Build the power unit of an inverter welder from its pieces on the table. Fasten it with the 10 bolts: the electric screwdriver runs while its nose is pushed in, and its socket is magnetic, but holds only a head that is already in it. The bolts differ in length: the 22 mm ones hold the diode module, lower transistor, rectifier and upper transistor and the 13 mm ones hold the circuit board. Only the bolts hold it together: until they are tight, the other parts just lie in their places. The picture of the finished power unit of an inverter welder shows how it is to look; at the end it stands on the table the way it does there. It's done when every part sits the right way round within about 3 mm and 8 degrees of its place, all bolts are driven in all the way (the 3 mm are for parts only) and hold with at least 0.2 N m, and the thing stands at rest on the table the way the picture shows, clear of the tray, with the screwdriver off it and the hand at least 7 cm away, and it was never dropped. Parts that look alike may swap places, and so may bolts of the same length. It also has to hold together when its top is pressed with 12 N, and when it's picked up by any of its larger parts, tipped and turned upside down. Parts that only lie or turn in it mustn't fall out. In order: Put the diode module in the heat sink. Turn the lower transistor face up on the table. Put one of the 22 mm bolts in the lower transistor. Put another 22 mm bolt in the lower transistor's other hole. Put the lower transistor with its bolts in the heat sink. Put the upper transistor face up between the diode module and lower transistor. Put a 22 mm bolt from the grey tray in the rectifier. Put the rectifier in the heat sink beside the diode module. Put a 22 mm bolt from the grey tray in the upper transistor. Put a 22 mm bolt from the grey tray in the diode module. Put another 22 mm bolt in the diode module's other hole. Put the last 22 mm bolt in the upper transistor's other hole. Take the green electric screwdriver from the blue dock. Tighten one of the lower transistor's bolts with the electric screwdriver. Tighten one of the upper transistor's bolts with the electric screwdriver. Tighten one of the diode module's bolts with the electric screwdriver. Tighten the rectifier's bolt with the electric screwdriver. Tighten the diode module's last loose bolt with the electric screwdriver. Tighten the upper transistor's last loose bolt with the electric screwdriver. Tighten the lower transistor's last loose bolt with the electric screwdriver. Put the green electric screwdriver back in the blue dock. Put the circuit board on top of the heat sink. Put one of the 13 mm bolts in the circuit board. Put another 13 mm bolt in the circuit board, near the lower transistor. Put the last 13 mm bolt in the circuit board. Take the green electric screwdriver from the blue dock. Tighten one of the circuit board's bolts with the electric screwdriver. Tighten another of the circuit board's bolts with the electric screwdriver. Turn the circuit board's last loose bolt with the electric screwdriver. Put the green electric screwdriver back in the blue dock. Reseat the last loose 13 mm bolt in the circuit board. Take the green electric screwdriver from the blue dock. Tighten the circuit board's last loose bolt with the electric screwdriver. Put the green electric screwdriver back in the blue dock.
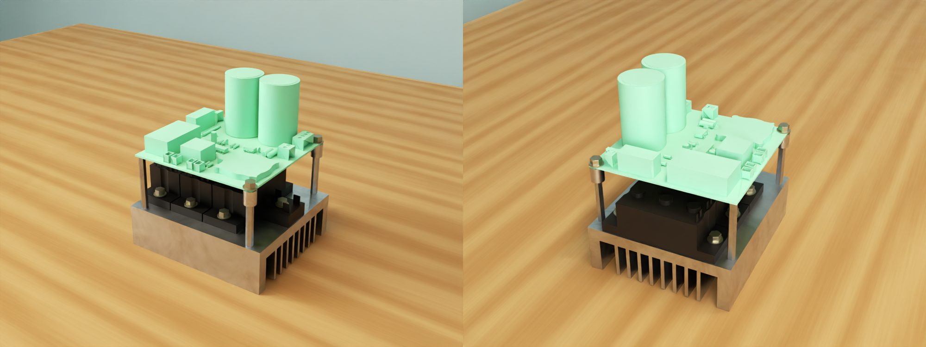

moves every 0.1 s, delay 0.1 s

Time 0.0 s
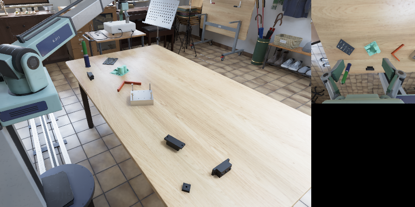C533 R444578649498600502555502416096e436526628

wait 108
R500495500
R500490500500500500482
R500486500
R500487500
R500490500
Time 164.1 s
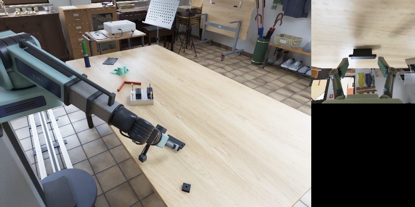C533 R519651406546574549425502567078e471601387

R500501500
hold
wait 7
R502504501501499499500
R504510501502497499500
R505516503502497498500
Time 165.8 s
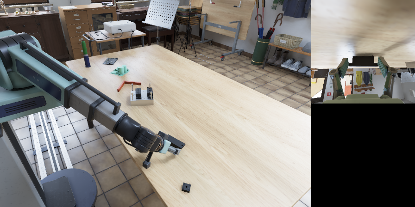C533 R521659408546571554423502564078e474609386

hold
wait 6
R501501501
R502502503
R504504504
R505504505
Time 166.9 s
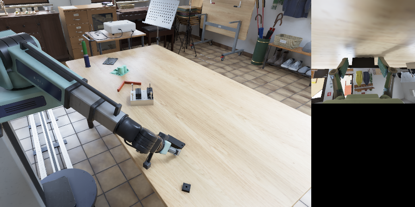C533 R522660409546571554423502564078e475611386

R505503505
hold
R501500502500500500460
R500500500500500500460
R500500500500500500460
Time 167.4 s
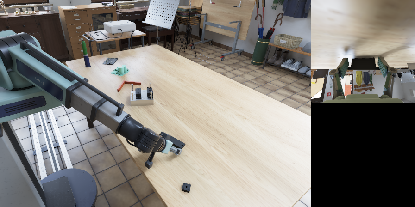C533 R523661410546571554423502564078e476612387

R500500500500500500460
R500501501500500500490
R500500501500500500490
R500500500500500500490
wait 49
R500499500
R500489501499499501500
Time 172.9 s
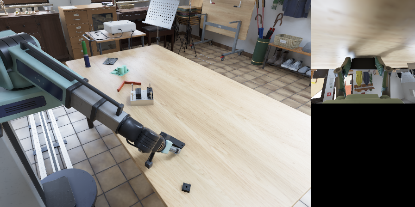C533 R523661410546571554423502564065e476611387

R498477503497498502500
R494468510493495505500
R489466518489491507500
R486471522487489509500
R485477522485488509500
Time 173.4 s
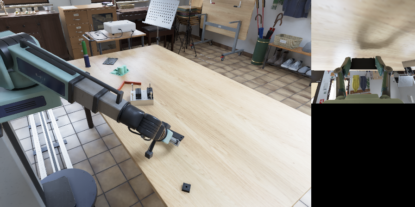C533 R521651414538578550419502558065e477601391

R486484520484488509500
R487489518484487509500
R487493517483488509500
R487495516483488508500
R487497516483488507500
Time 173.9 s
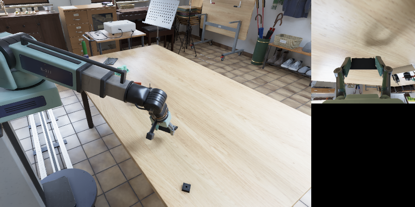C533 R515646422519592535409502542065e481589405

R488497516483487506500
R488498515483487506500
R489499514482487505500
R488500513482488505500
R488500514482488504500
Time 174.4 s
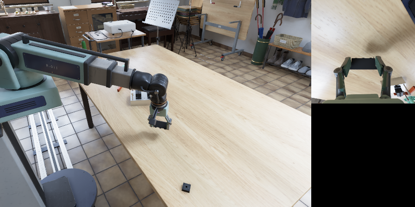C533 R509645428506599513403502524065e483584421

R489500514482488503500
R489499515481487502500
R489498515481487502500
R488498515481487501500
R488499514481488500500
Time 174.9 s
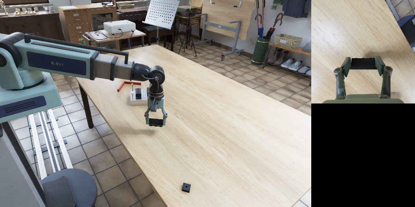C533 R504646434501599486400502506065e481584439

R489500514482488500500
R490501515482488499500
R490502515482488498500
R490503516481487497500
R489503517482487497500
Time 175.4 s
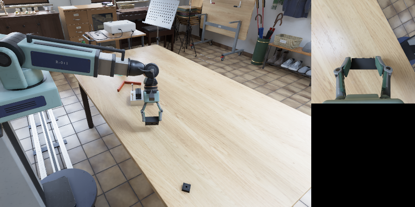C533 R500646440507592461401502487065e474587456

R489505518482488496500
R489505518482488496500
R488508518483488495500
R488510518484489495500
R489512514488491496500
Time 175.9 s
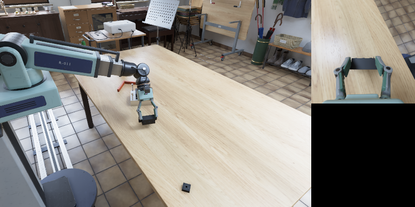C533 R495649447521578441405502469065e463594472

R492513510492494497500
R496510505
hold
hold
hold
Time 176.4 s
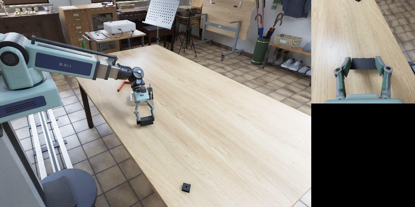C533 R493653450528571435407502462065e457602478

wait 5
R500502500499500500500
R500504501
R500506501
R500506501
R500506500
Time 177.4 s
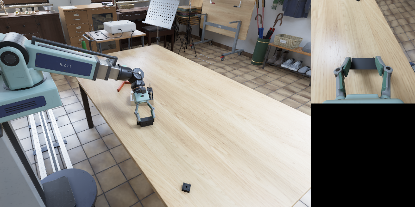C533 R493655450528570435407501462065e457603479

R500505500
R500504500
R500503500
R500503500
R500503500
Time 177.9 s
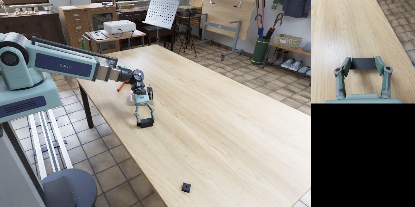C533 R493656450528570435407501462065e457605479

R500504500
R500500500
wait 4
R500500500500500500514
R500500500500500500510
hold
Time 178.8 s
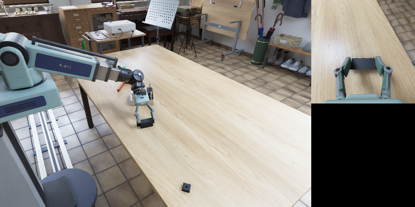C533 R493657450528570435407502462065e457605479

hold
hold
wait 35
R500498500
R500488500502500501500
R500479500505500502500
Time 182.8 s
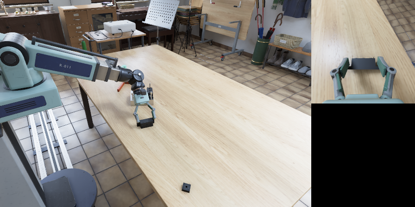C533 R493656450528571435407502462075e457605479

R501475498511500504500
R502479496516500506500
R502485495520500508500
R502490495521500508505
R501493496521501508500
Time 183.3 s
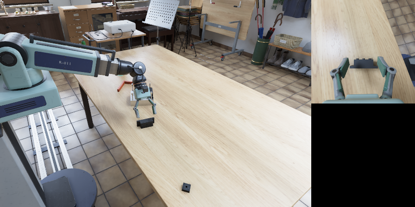C533 R493648450522584450407502463075e459593472

R501495497521501508500
R501497497521500509497
R501498498521500509500
R501498498521500508500
R501498498521501508500
